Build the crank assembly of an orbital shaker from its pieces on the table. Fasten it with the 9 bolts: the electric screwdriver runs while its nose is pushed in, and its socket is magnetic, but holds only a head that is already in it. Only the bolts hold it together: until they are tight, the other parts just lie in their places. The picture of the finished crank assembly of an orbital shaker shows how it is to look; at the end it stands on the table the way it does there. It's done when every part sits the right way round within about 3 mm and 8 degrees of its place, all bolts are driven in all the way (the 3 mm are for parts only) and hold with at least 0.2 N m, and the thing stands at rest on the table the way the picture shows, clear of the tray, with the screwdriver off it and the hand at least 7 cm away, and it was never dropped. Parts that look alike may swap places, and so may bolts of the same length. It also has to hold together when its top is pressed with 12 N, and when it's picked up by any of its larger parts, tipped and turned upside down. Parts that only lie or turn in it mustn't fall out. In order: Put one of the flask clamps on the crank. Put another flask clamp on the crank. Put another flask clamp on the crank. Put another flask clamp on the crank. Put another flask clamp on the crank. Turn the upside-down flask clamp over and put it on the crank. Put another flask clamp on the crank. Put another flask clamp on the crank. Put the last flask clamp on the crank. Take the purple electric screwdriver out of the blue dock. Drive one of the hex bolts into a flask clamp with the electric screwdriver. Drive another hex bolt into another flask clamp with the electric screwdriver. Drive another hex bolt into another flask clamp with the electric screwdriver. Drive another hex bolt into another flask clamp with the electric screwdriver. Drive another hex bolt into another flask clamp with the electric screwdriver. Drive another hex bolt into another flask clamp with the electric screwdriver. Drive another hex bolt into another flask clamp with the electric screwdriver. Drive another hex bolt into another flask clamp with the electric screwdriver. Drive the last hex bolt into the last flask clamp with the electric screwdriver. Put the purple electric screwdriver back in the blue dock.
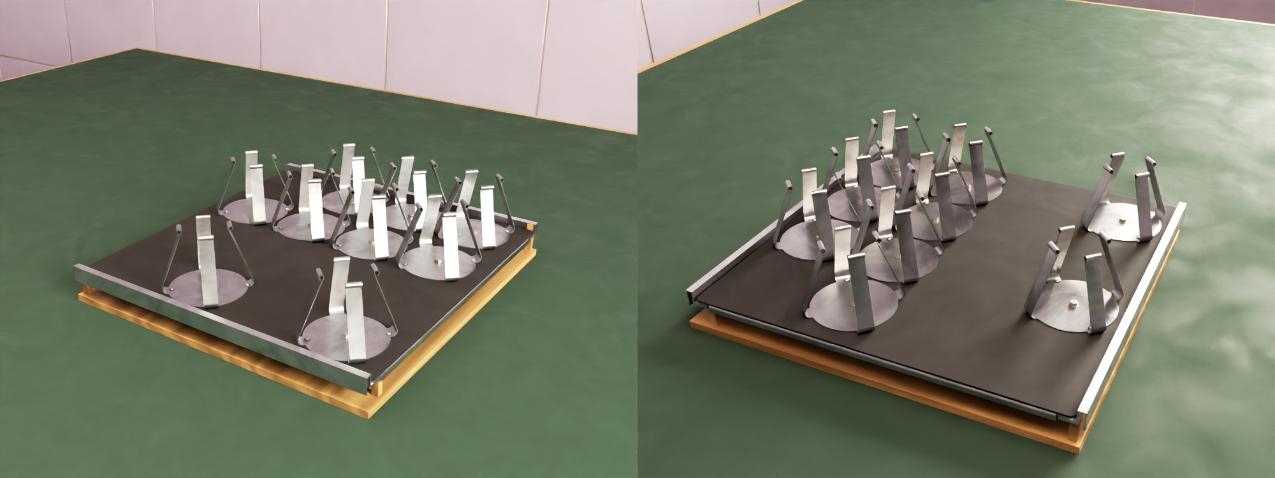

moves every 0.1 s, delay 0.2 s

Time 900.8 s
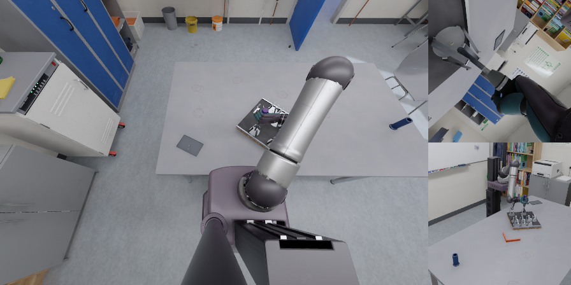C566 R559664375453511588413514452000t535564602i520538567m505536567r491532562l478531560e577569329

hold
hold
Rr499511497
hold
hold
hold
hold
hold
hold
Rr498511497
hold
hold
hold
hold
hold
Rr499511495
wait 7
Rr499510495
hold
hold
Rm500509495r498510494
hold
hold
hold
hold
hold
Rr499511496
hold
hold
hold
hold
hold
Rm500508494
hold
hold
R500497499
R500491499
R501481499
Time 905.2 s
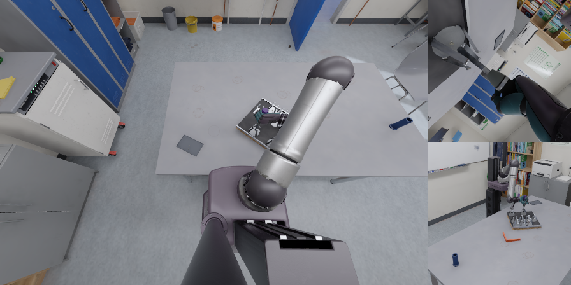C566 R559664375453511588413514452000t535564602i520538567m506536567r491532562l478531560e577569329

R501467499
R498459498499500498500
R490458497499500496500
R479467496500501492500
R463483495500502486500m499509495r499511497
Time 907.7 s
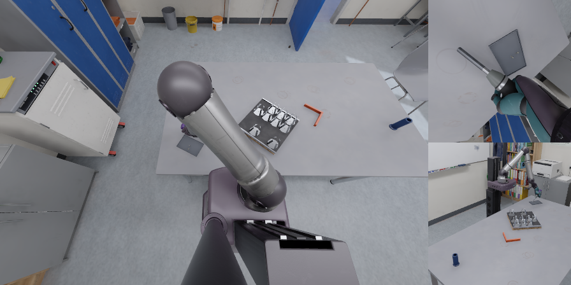C566 R467679363492539592463584461000t535564602i520538567m505536567r490533563l478532560e487550299

R439519486501500492500r499510495
R439518485501499493500
R441516485500499494500
R444516486500499495500
R452517487
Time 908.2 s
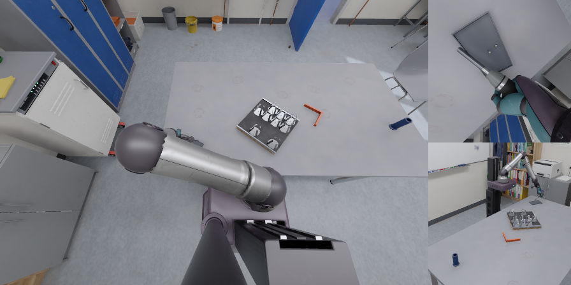C566 R442687359497538593474589463000t535564602i520538567m505536567r491533563l478532559e465566278

R466519490500499498500
R481519493
R493516497r499510494
R499511499
Rm499509495
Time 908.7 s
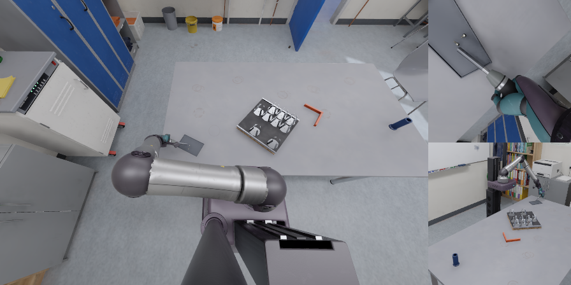C566 R426695355498537593478590463000t535564602i520538567m505536567r491533563l478532559e457581268

R502502499
hold
hold
hold
Ri500506490
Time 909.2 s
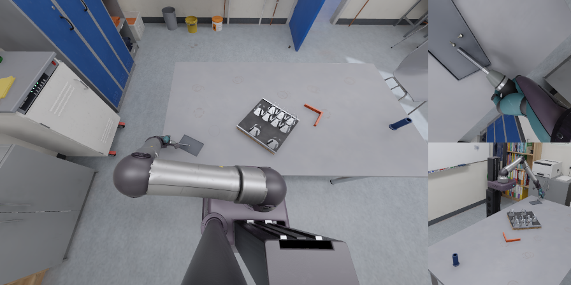C566 R426697355497537593478590463000t535564602i520538567m505537567r491532563l478532559e456583268

Rm500509495
hold
hold
hold
hold
hold
hold
Rm500509496
hold
Rl499510488
hold
hold
hold
hold
hold
hold
Rl500510488
Rm500508495
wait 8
Rl500510489
hold
hold
hold
hold
hold
hold
hold
Rm499509495l499510488
hold
hold
hold
hold
hold
hold
hold
R502499500
R504500500501501500500
R506501500
R506503500502502499500
R507503500
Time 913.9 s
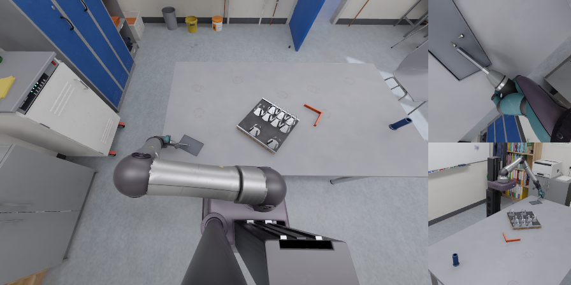C566 R426698355498537593478591464000t535564602i520538567m505537567r491532563l478532559e456584268

R507502500
R509500499m500508495
R513500499
R517499499
R520499499
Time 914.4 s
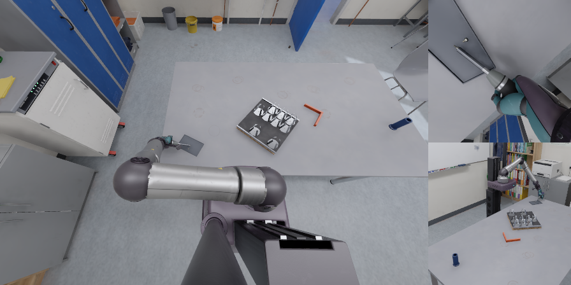C566 R429699355499535594479591465000t535564602i520538567m505537567r491532563l478532559e455586266

R521498499
R522498499
R524499499
R524499500r499510494
R524499500
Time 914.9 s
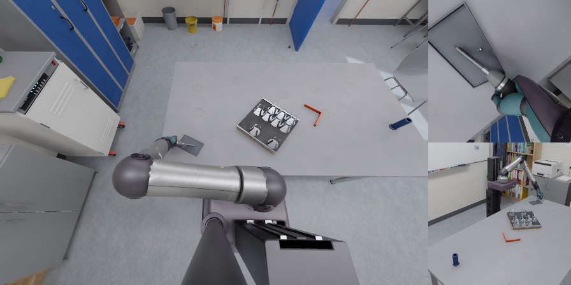C566 R437699355499535594479591465000t535564602i520538567m505537567r491532563l478532559e456583267

R523499500l500510488
R519499496500497501500
R512499490500492501500
R505499484499488501500e505488508
R501499480499485501500e506487508
